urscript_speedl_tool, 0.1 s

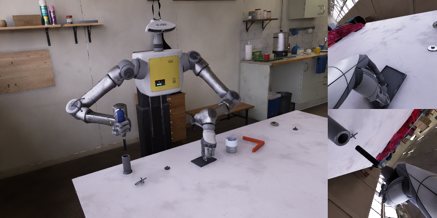R -262 430 1072, -46 4 -89, 89 10 -45, 0, tips 23 65 115, 22 42 72, 6 41 72, -10 35 69. L 168 652 1200, -21 98 -2, -10 0 99, 3, tips 17 -36 122, 19 -64 124, 7 -47 80, -11 -43 72. Base. Camera 1427, -2 29 96, 100 7 0

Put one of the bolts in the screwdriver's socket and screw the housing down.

speedl(in_tool([0.000, 0.000, 0.000, 0.00, 0.00, 0.00]), a=5) # right
rq_move(255) # right
set_thumb([0.000, 0.000, 0.000]) # right
set_index([0.000, 0.000, 0.000]) # right
set_middle([0.000, 0.000, 0.000]) # right
set_ring([0.000, 0.000, 0.000]) # right
speedl(in_tool([0.001, 0.000, 0.023, 0.00, 0.00, 0.00]), a=5) # left
rq_move(247) # left
set_thumb([0.000, 0.000, 0.000]) # left
set_index([0.000, 0.000, 0.000]) # left
set_middle([0.000, 0.000, 0.000]) # left
set_ring([0.000, 0.000, 0.000]) # left
set_base([0.000, 0.000, 0.00])
